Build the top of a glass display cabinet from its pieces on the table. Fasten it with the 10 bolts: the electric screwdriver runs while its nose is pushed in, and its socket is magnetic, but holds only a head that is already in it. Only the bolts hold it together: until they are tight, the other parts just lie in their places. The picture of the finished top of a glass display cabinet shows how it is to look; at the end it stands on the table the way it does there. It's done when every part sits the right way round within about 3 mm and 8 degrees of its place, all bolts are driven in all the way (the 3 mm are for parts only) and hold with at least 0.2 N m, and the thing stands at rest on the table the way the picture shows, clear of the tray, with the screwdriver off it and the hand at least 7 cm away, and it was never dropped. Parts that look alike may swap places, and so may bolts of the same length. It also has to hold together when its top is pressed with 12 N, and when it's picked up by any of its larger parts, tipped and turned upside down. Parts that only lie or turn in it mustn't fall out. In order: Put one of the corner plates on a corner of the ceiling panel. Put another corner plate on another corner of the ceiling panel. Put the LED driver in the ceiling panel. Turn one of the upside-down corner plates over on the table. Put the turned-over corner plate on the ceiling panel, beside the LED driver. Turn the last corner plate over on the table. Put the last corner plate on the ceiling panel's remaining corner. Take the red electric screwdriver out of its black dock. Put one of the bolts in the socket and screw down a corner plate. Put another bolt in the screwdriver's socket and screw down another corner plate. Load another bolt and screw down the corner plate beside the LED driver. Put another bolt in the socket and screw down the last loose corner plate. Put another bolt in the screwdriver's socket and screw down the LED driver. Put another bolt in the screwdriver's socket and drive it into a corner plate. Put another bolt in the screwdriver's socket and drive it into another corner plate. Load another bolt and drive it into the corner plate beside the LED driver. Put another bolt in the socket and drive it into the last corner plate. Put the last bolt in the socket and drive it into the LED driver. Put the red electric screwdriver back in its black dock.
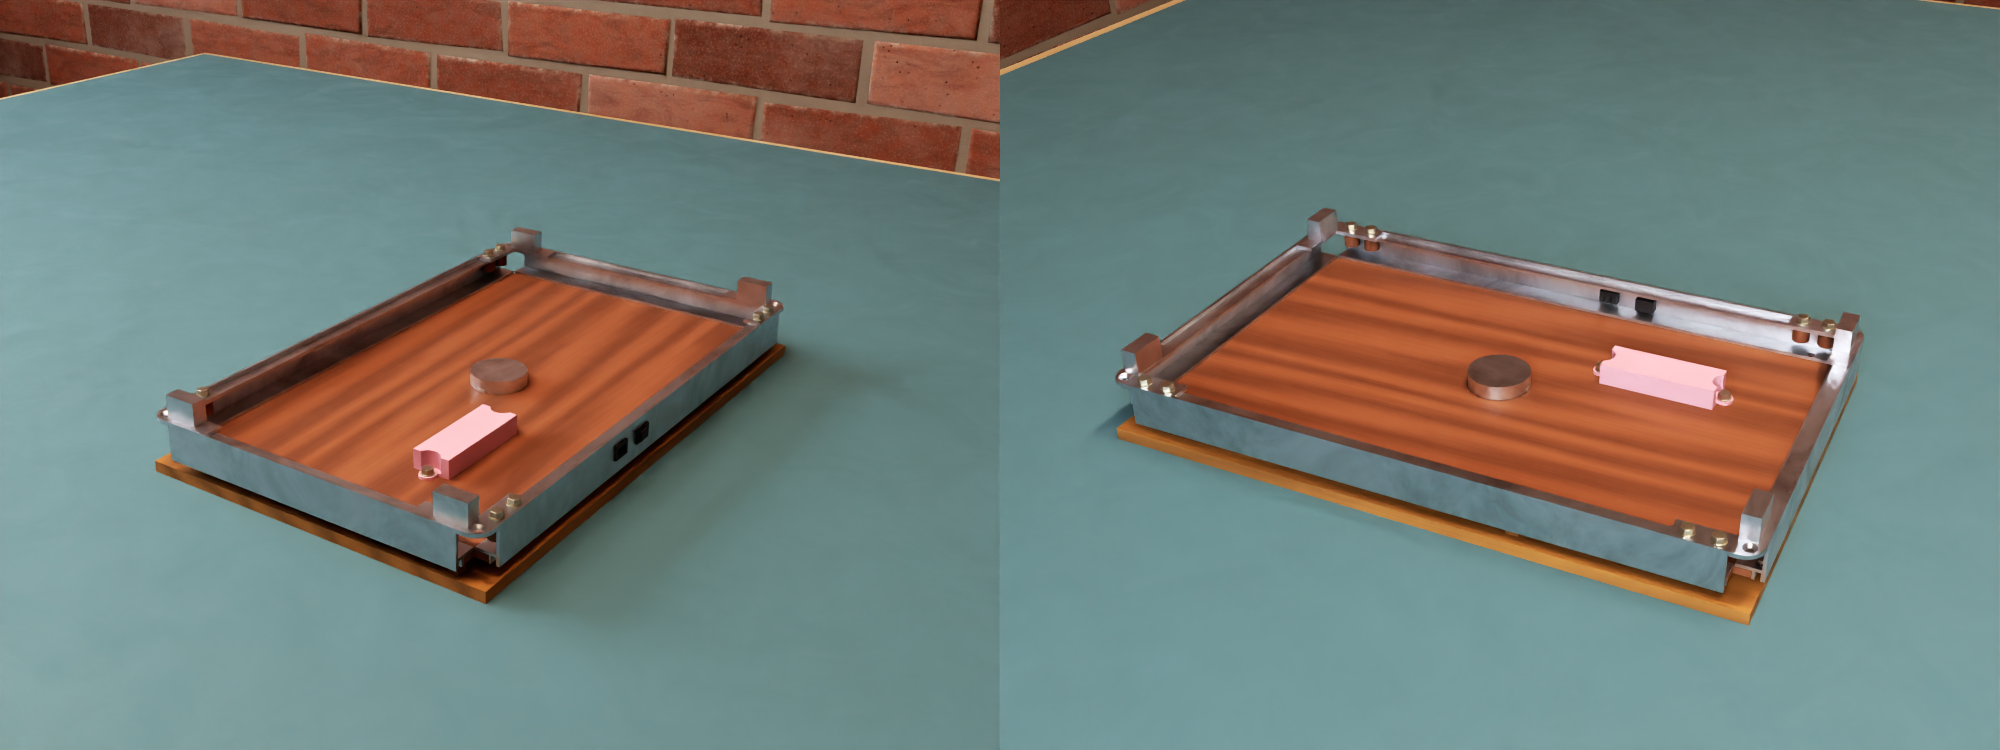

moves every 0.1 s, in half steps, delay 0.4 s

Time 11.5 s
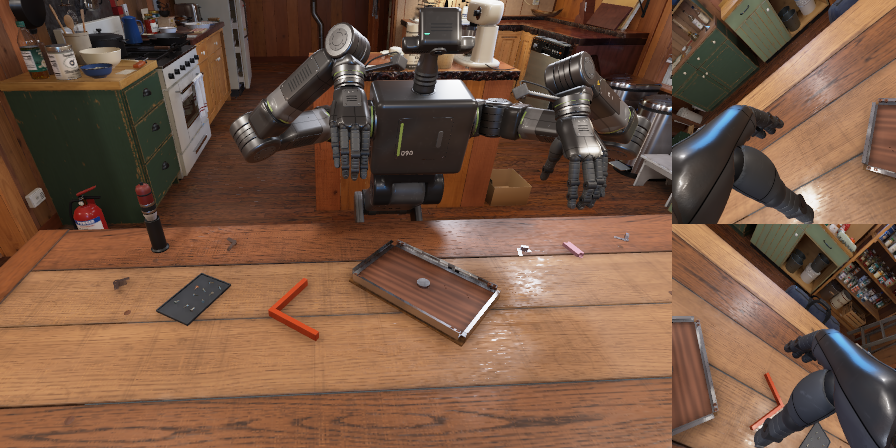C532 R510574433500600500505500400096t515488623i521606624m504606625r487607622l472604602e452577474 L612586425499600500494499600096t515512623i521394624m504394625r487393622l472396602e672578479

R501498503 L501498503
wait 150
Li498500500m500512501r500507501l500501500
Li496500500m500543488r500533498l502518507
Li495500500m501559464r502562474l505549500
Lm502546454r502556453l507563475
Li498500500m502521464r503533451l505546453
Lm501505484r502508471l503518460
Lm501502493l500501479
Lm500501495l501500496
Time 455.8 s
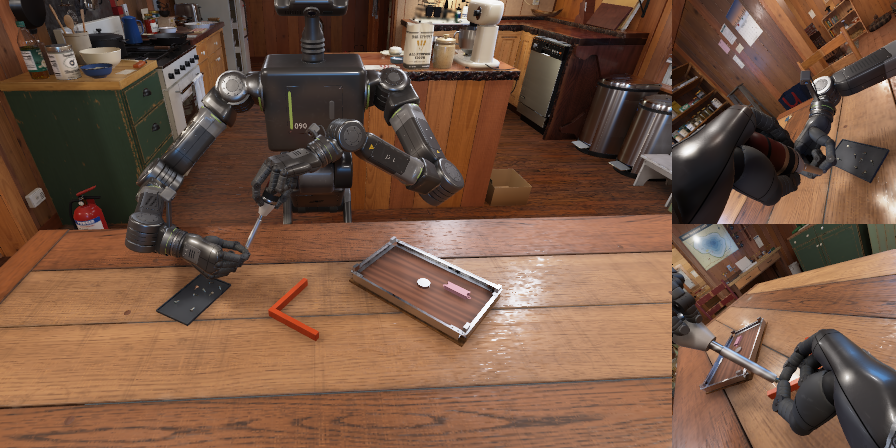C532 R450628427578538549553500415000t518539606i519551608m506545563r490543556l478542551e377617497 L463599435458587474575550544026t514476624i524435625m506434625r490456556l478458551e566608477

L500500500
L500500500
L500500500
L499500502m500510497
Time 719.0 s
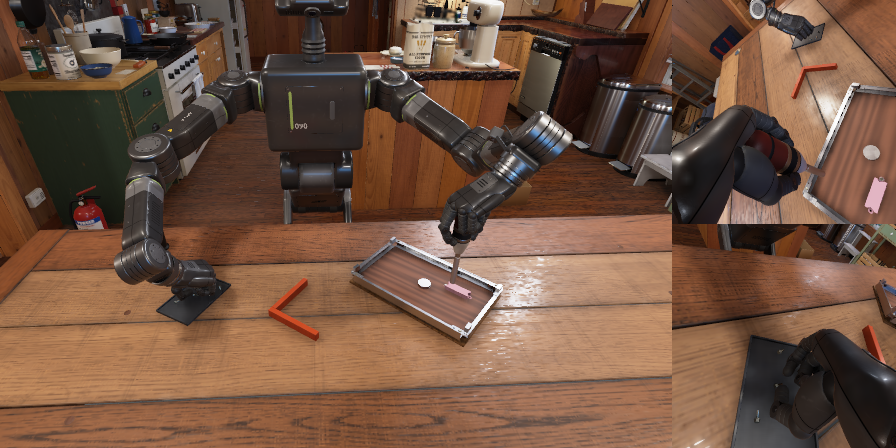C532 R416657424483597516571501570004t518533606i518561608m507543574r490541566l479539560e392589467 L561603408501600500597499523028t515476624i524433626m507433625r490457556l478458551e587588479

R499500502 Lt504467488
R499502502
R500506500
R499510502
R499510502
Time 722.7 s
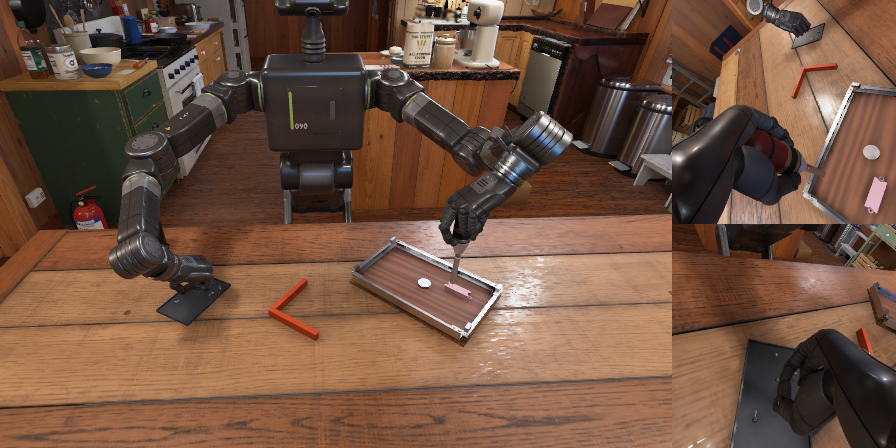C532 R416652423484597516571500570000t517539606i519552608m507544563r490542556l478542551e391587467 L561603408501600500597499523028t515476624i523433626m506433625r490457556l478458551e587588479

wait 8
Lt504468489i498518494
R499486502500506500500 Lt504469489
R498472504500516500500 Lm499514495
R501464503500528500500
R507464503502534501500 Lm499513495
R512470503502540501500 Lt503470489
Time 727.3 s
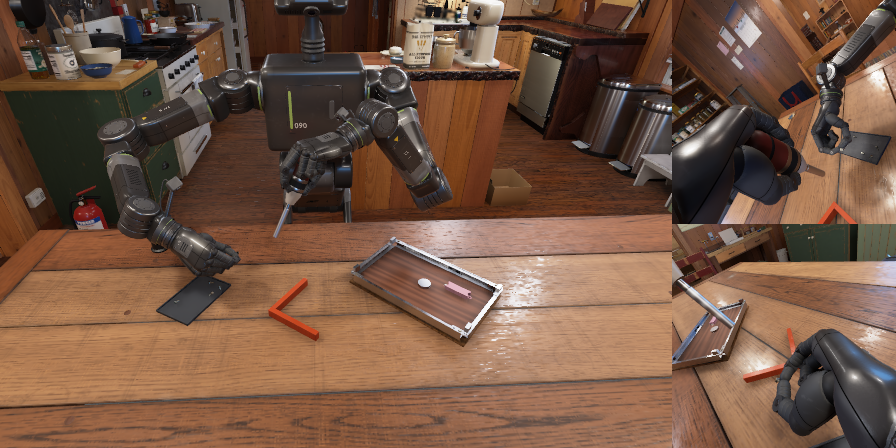C532 R445630426569557544553500415000t518539606i519552608m507545563r490543556l478542551e363588493 L476589434458587475577549542028t515476624i524433625m506433625r490457556l478458551e561616481

R507496503 L496510498
hold
hold
hold
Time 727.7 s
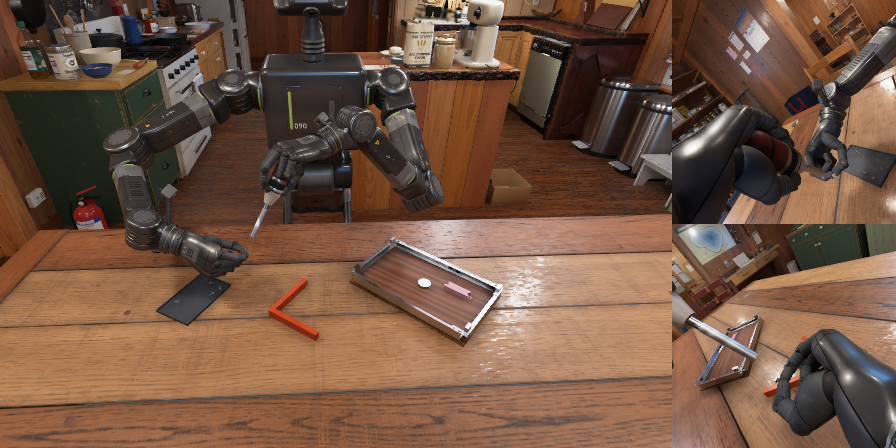C532 R450628427577541549553500415000t518539606i519552608m507545563r490543556l478542551e366593491 L467591435455585472573553543028t515476624i524433625m506433625r490457556l478458551e557618481

hold
hold
hold
hold
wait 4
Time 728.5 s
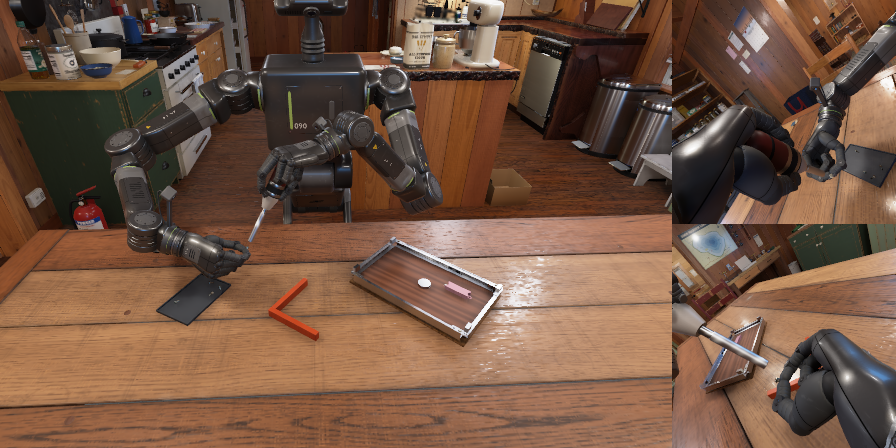C532 R450627427578539549553500415000t518539606i519552608m507545563r490543556l478542551e366594491 L466593435455585472573553542028t515476624i524433625m506433625r490457556l478458551e557619482

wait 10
Li497518494
hold
Lt504469489
L500502504
L497510507
L493518510
L493518510t503469489
L495512506
hold
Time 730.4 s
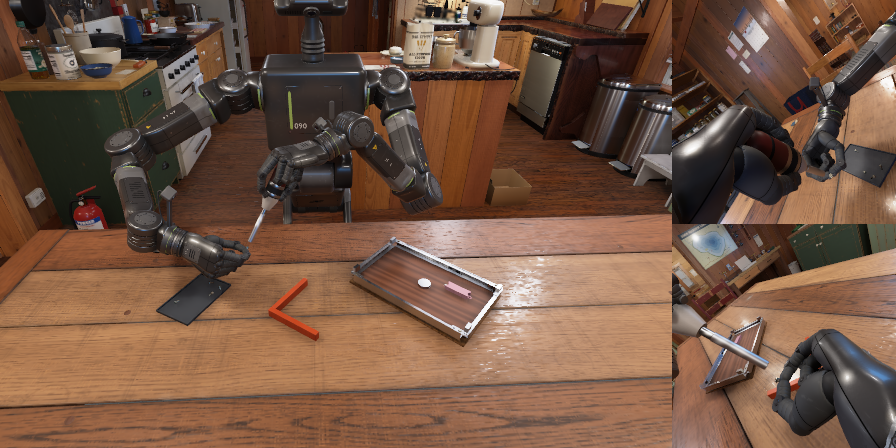C532 R450627427578539549553500415000t518539606i519552608m507545563r490543556l478542551e366594491 L466594435455585472573553542028t515476624i524433625m506433625r490457556l478458551e557619482

L501498503
hold
L503496504
Lt502469489m501512495
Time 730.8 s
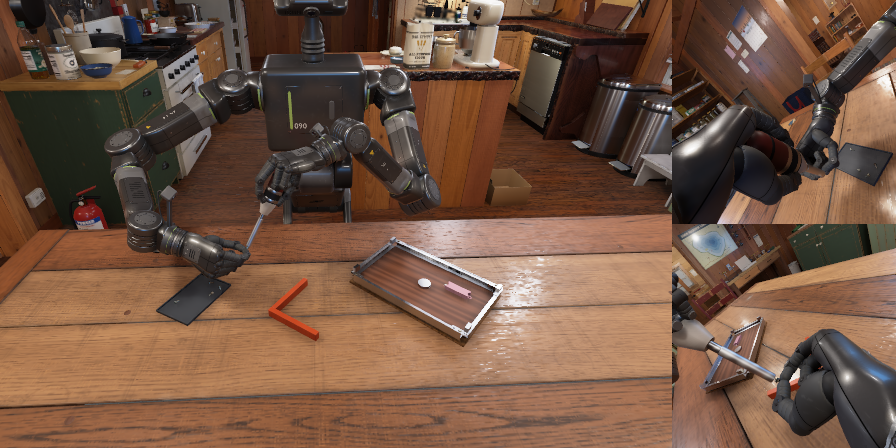C532 R450627427578539549553500415000t518539606i519552608m507545563r490543556l478542551e366594491 L464597436455585472573553542028t516476624i524433625m506433625r490457556l478458551e556622484

hold
hold
hold
hold
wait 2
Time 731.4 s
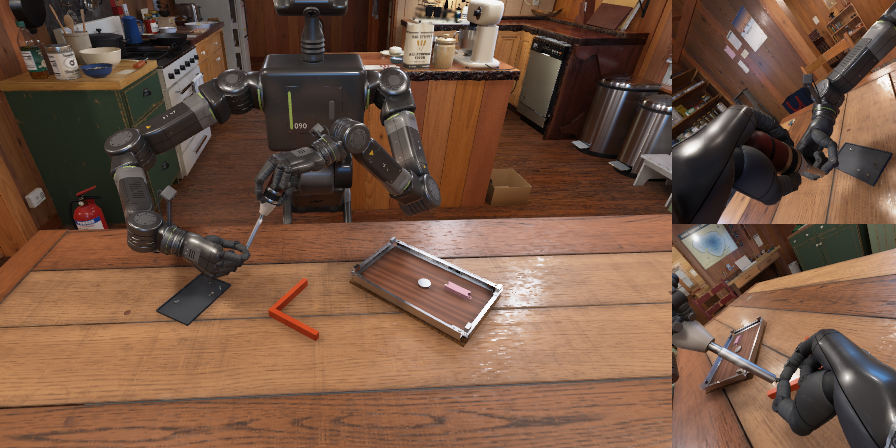C532 R450627427578539549553500415000t518539606i519552608m507545563r490543556l478542551e366594491 L464597436455585472573553542028t515476624i524433625m507433625r490457556l478458551e556622484

Lt503469489
hold
hold
Rt503515491
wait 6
L500500500
L499502497
hold
L500500500
L500498504
Ri504485488 L500498504t504469489
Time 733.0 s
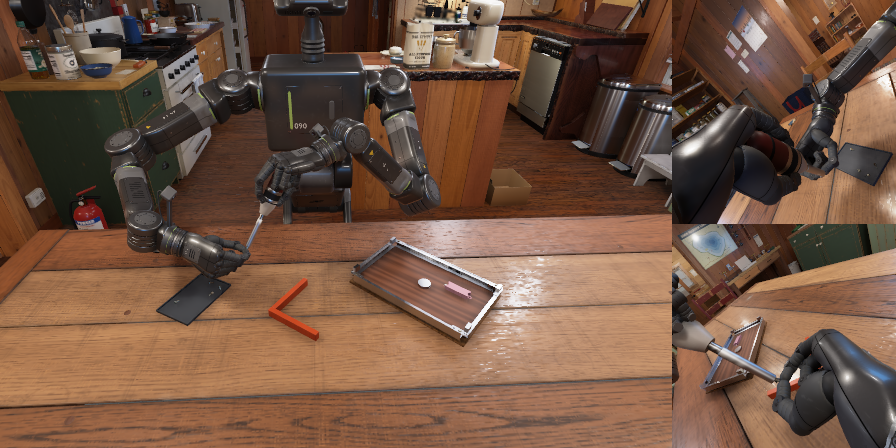C532 R450627427578539549553500415000t518539606i519551608m507545563r490543556l478542551e366594491 L464598436455585472573553542028t515476624i524433625m507433625r490457556l478458551e556622484

L499498502
L501498498
Lt503469489
L504498500
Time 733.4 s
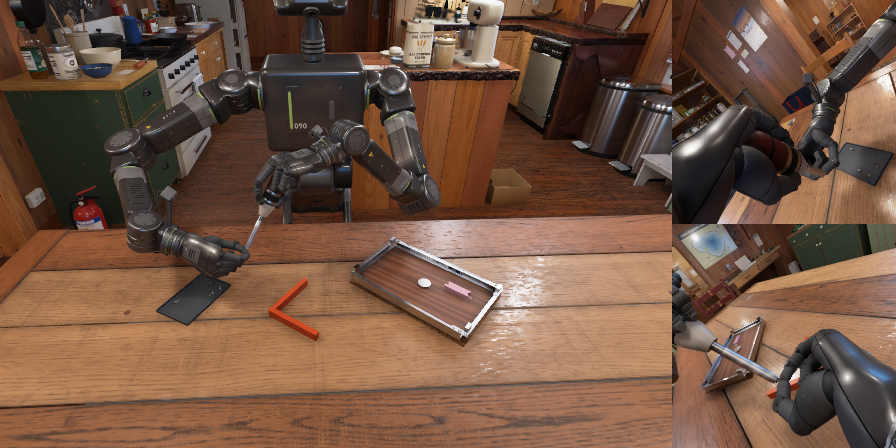C532 R450628427578539549553500415000t518539606i519551608m507545563r490543556l478542551e366594491 L463598435455585472573553542028t515476624i524433625m507433625r490457556l478458551e556622484

L506500501
L505500503
L504500506
L501500507
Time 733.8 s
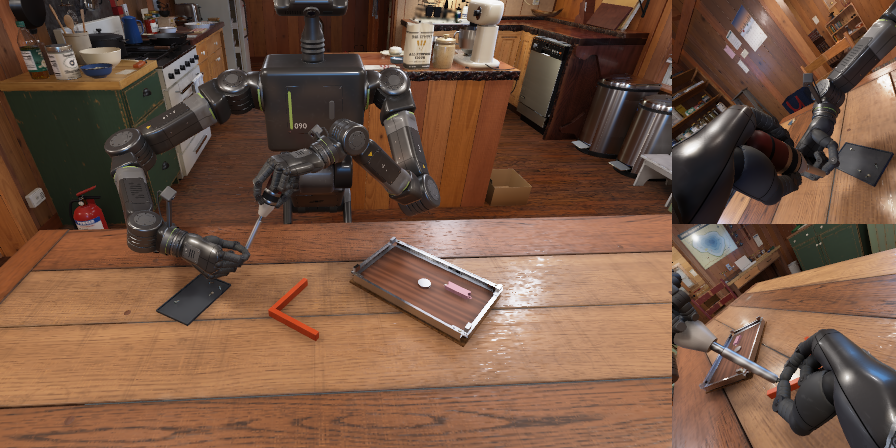C532 R450628427578539549553500415000t518539606i519551608m507545563r490543556l478542551e366594491 L463598435455585472573553542028t516476624i524433625m507433625r490457556l478458551e556622484

L499498506
L498496504m499511496
L500496500
L501498498498506499500
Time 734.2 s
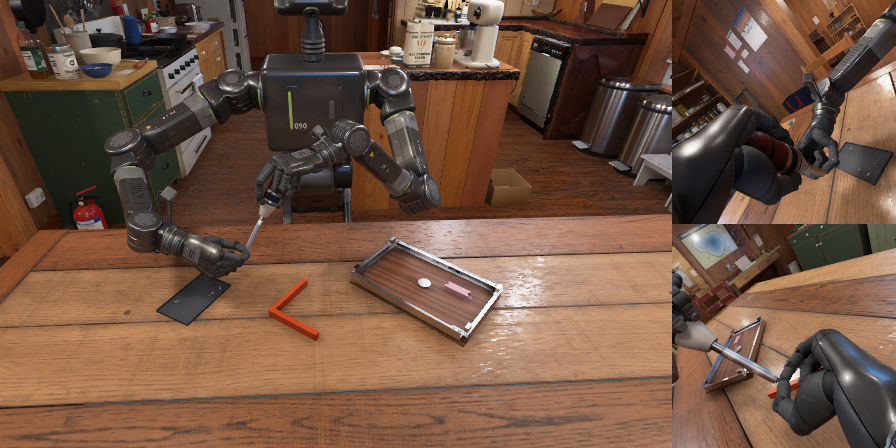C532 R450628427578539549553500415000t518539606i519551608m507545563r490543556l478542551e366594491 L464598435455585472573553542028t516476624i524433625m507433625r490457556l478458551e556622484

L503498499492518494500
L502498501485528490500
L501496503481534489500
L501498503481536489500
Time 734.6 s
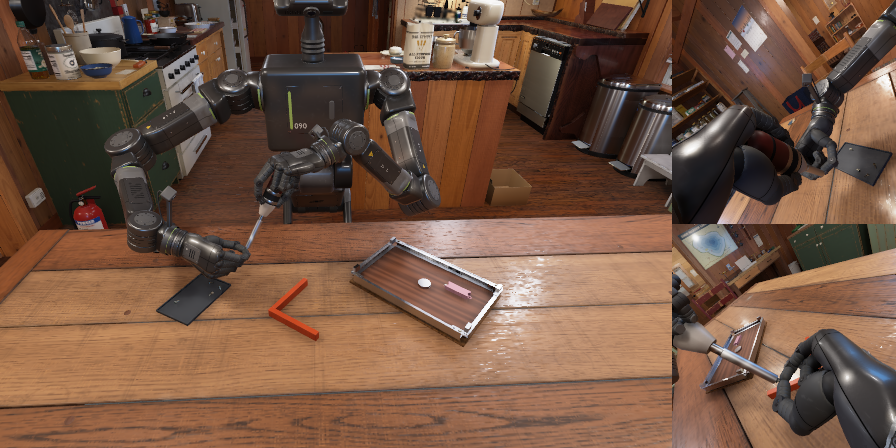C532 R450628427578539549553500415000t518539606i519551608m507545563r490543556l478542551e366594491 L464598436455585472573553542028t516476624i524433625m506433625r490457556l478458551e556622484

L501498503479536488500
L501498503479536488500
L501496503481536489500
L501496503482536487500t502469489
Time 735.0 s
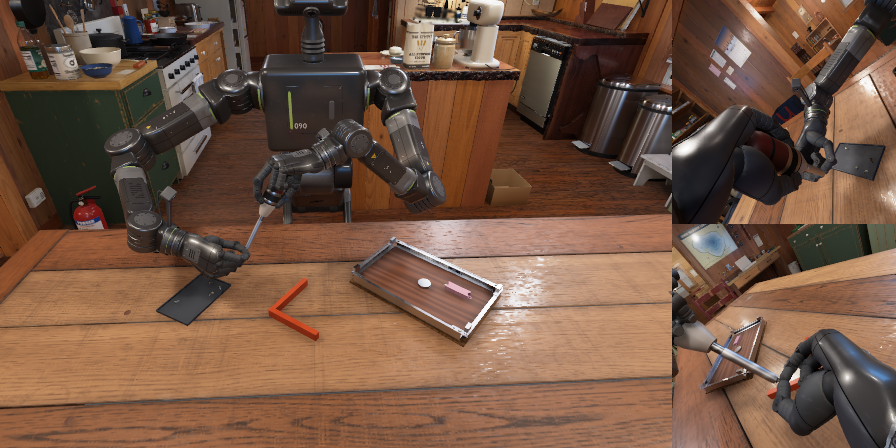C532 R450628427578539549553500415000t518539606i519551608m507545563r490543556l478542551e366594491 L464598436455585472582552525028t516476624i524433625m506434625r490457556l478458551e559618482

L501498503482536487500
L499498502481536489500
L501498503481536489500
L501496503479536488500
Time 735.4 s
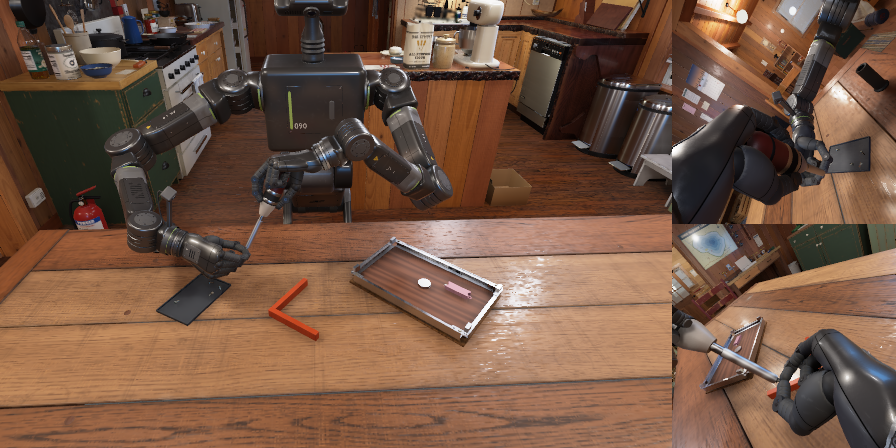C532 R450627427578539549553500415000t518539606i519551608m507545563r490543556l478542551e366594491 L464598436455585472589546497028t516476624i524433625m506433625r490457556l478458551e561613478

L501496503479536488500
L501496503482536487500
L500498504482536487500
L501498503480536486500
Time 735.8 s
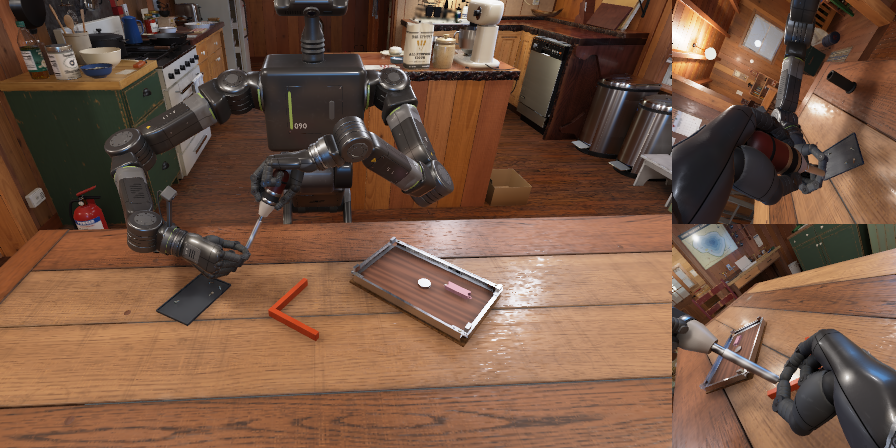C532 R450627427578539549553500415000t518539606i519551608m507545563r490543556l478542551e366594491 L463598436456585472588536470028t516476624i524433625m506433625r490457556l478458551e559608474

L503498504479536488500
L503496504483530490500
L501496503492518494500
L501496503
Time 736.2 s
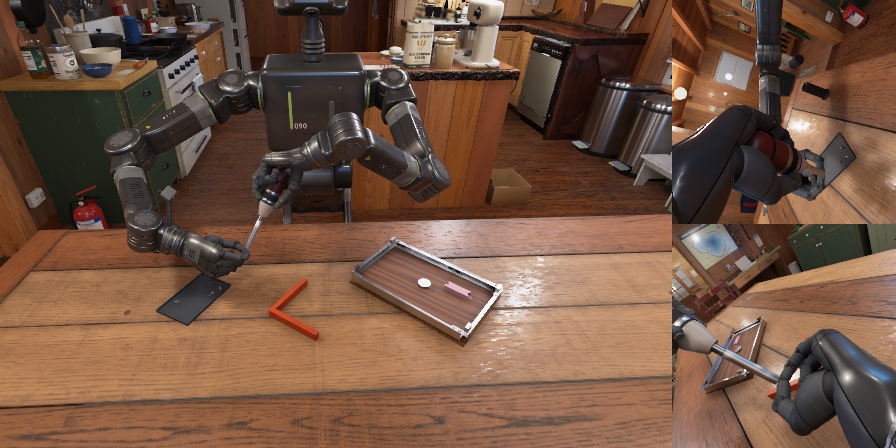C532 R450627427578539549553500415000t518539606i519551608m507545563r490543556l478542551e366594491 L463598436456585472580523445028t516476624i524433625m506433625r490457556l478458551e556602471

hold
hold
hold
hold
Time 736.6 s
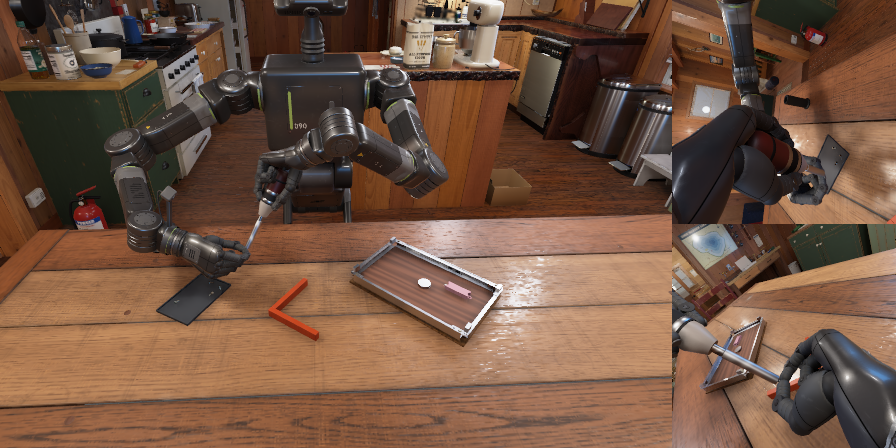C532 R450627427578539549553500415000t518539606i519551608m507545563r490543556l478542551e366594491 L463598436456585471569511428028t516476624i524433625m506433625r490457556l478458551e553598468

hold
hold
Lt501469489
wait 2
Li497517494
hold
Lt502469489
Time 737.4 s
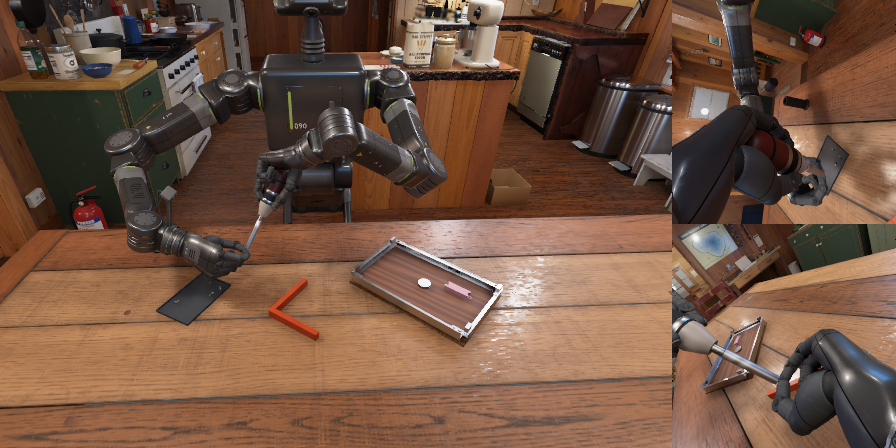C532 R450627427578539549553500415000t518539606i519551608m507545563r490543556l478542551e366594491 L463598436456585472568511428028t516476624i524433625m506433625r490457556l478458551e552597468

hold
hold
hold
hold
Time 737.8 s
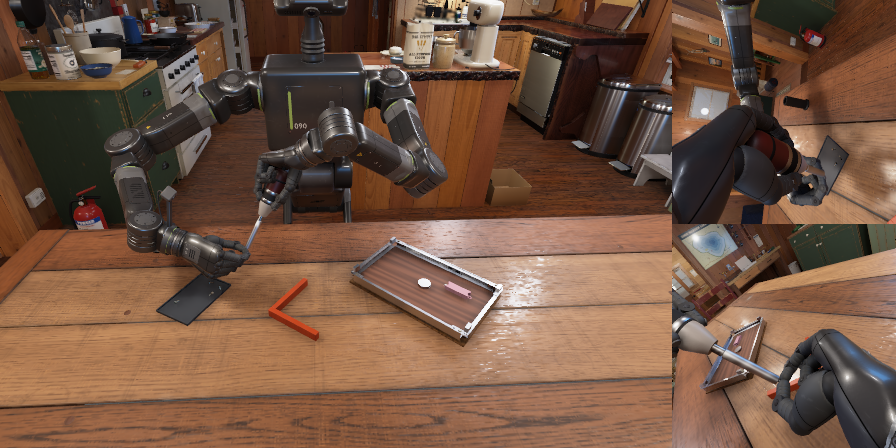C532 R450627427578539549553500415000t518539606i519551608m507545563r490543556l478542551e366594491 L463598436456585472568511428028t515476624i523433625m506433625r490457556l478458551e552597468

hold
Rt503512493i503488491e504510502
R502498501t502508496i502491494
R500500500t502506497i502494495
Rt501504498i501495496e504512502
R501500503t500503499i500496497
R503500504t500502499i498497498m500500501
R500500500i500498499m500500502r500499501l500500501
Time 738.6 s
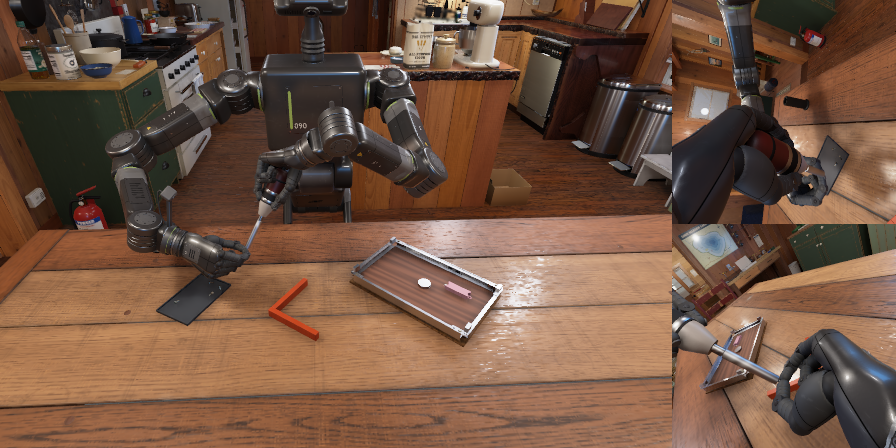C532 R450627427578539549553500416000t518539606i519551608m507545563r490543556l478542551e366595492 L463598436456585472568511428028t515476624i523433625m506433625r490457556l478458551e552597468

R498504499i500499499m500499503r500499502l500499502
R496508498t499502499i500499500m500499503r500499503l501499503
R495510497m499499503r500499503l501499503
R493510497i500499500m499500503r500499503e509518500
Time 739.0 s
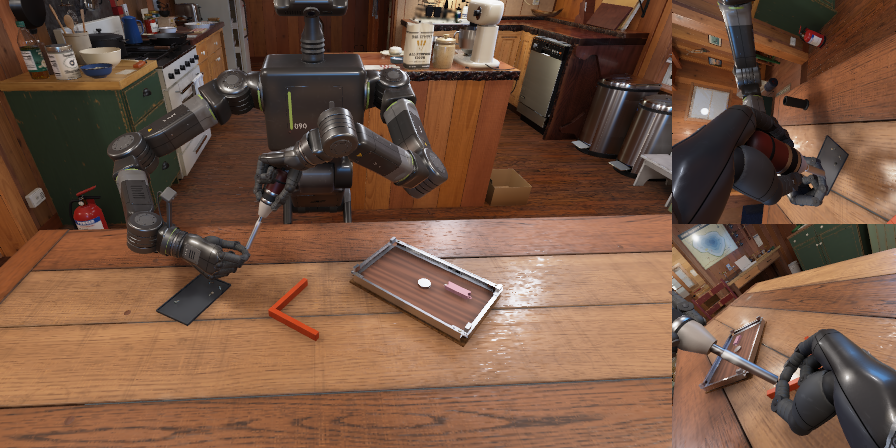C532 R450628427578539549553500415000t519539607i519551607m507545563r490543556l478542551e367596492 L463599436456585472568511428028t515476624i523433625m506433625r490457556l478458551e552597468

R495512497m500500503r500499503l500499502
R496510498t500501500m500500503
R498504499
Rr500500501l500500501
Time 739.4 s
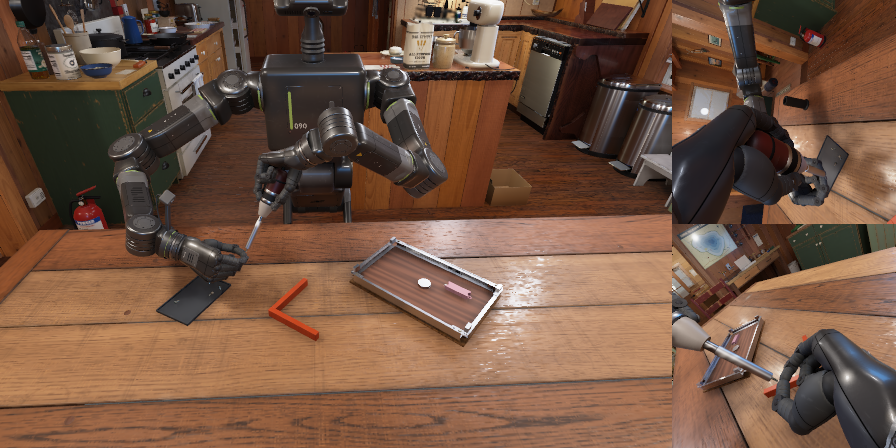C532 R449630426578539549553500415000t518540606i519550607m507544566r490542559l479541554e367597492 L463599436456585472568511428028t515476624i523433625m506433625r490457556l478458551e552597468

Rm500500501
hold
Rm500500501r500500501
hold
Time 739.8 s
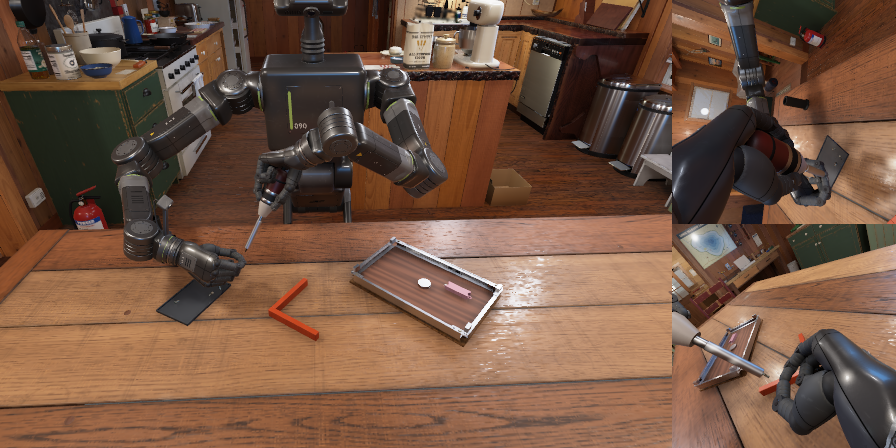C532 R448632425578539549553500415000t518540606i519551607m506543569r490541562l479540556e368600492 L463599436456585472568511428028t515476624i523433625m506433625r490457556l478458551e552597468

Rl501500501
hold
hold
hold
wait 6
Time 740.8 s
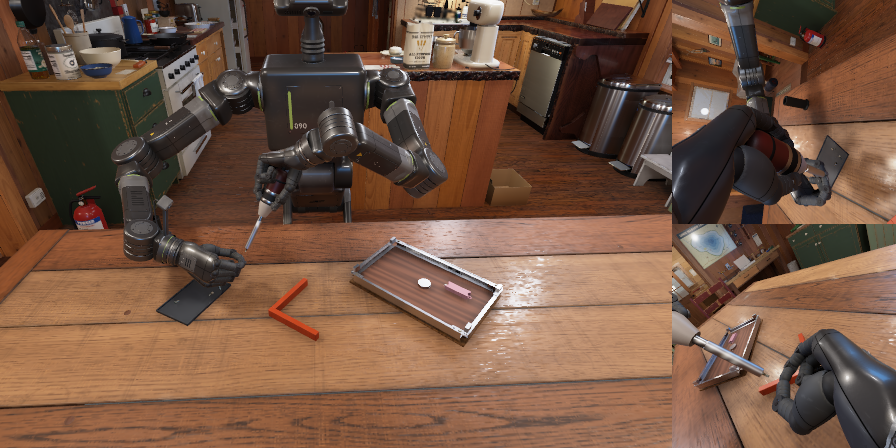C532 R448632425578539549553500415000t518540607i519551607m506543570r490541563l479540557e368600492 L463599436456585472568511428028t515476624i523433625m506433625r490457556l478458551e552597468

hold
Lm500512495
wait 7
R515498510496498505500t500500499i500501500m500500501 L516496508501498498500
R537498524492496512500t499497500i499505501m500500502r500499501l500500501 L539498516504494495500
R562498541486496520500t500494500i499509501r500500502l500500502 L566500525508490493500
R581500554481494526500t500494500i499509500m500500502 L586502533512486488500e571504518
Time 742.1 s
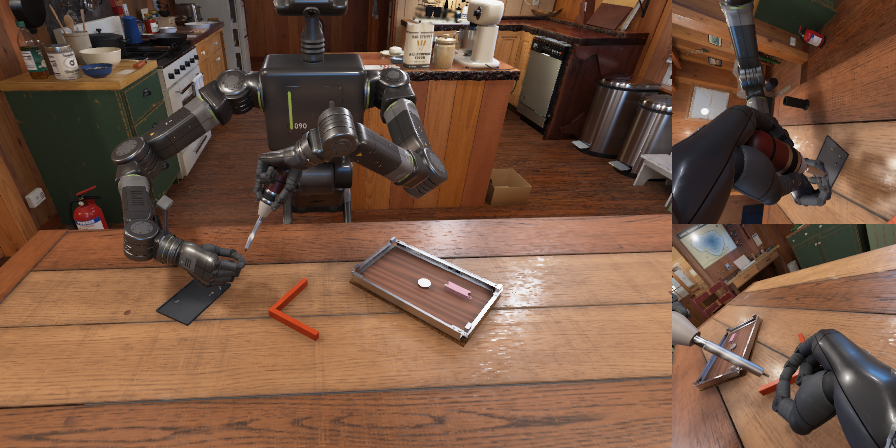C532 R448632425578539549553500415000t518540607i519551607m506543570r490541563l479540557e368600492 L463599436456585472568511428028t515476624i523433625m507433625r490457556l478458551e552597468

R590502561477492529500m500500502r500500502 L597504538513484486500t502469489
R594504563478492532500 L601506539516484485500
R595504561478492532500l500499501 L599508539516484485500
R598504560476492531500 L601510539516484485500
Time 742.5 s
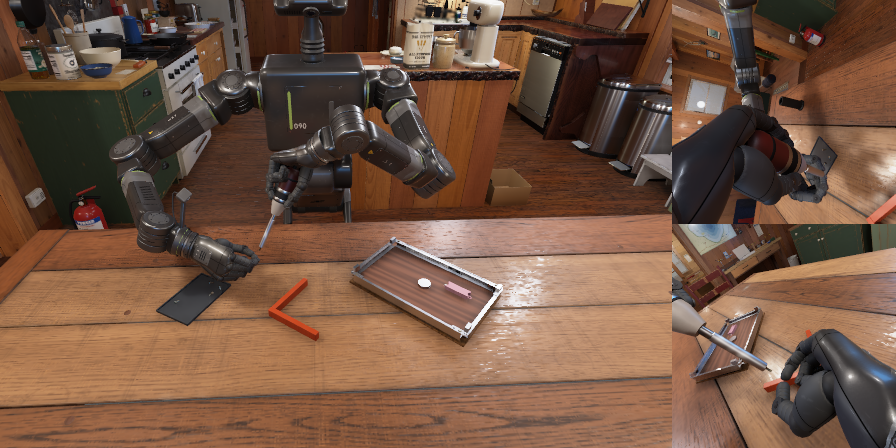C532 R458633432571552548556500417001t518535606i518558608m507543572r490541565l479540559e367597492 L474599440462589473573511433028t515476624i523433625m507433625r490457556l478458551e562599470

R601504562476490531500 L603510540516484485500
R600504564476492531500 L604506541516484485500
R597506562476492531500 L603506540516484485500
R595506561475492530500 L600508541516484485500
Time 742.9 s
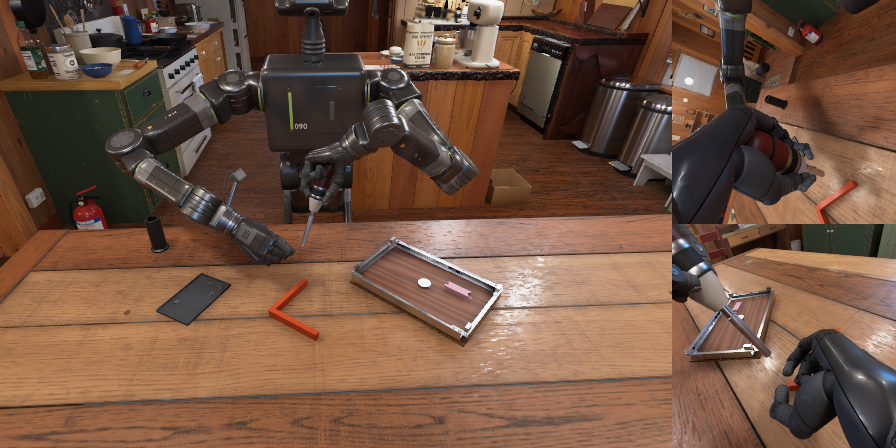C532 R474635442557570543560500420004t518533606i518561607m507543574r490540566l479539560e368593488 L492601447473594478580510441028t514476624i523433625m507433625r490457556l478458551e573599475

R593506560474492527500 L597510542516484485500
R593504560472494526500 L596510541514484485500e570480567
R592506562474494527500 L596510540514484485500
R591504559474492527500e642502453 L593508538513484486500
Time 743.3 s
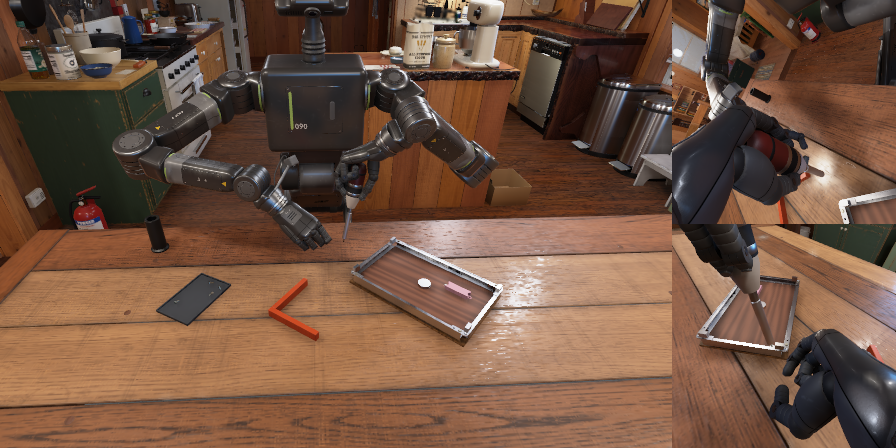C532 R492637454539586534565500424004t518533606i518561607m507543574r490540566l479539560e379589476 L513604455484598486587508452028t514476624i523433625m507433625r490457556l478458551e589599485

R584508556477492525500 L584508533513486486500
R572508548479494521500 L570510529512488488500
R550516535486496515500 L544516519508492493500t504469489
R525524521491498509500 L520526510
